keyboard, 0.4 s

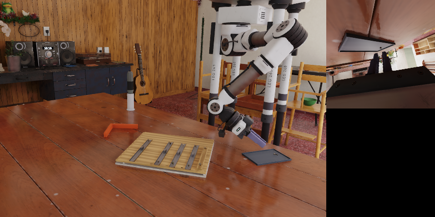R 383 394 954, 77 57 -28, 35 0 94, 11. Base. Camera 439, 0 27 96, 100 -2 0

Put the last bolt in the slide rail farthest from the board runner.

> d27 f9 s8 e1
